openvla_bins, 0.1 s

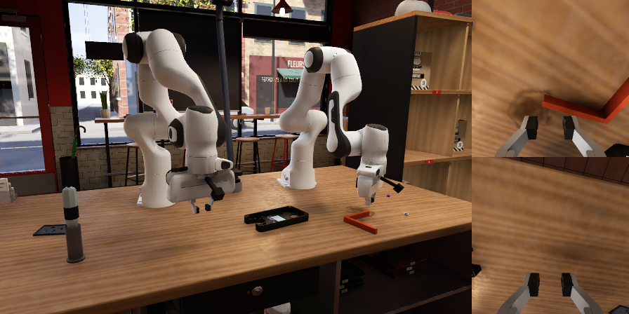R -96 145 908, -1 98 19, -85 9 -52, 26. L 509 165 1204, 0 98 19, -63 14 -77, 30. Camera 451, 0 -98 -18

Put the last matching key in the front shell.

128 128 128 128 128 128 84 145 128 130 128 124 127 96
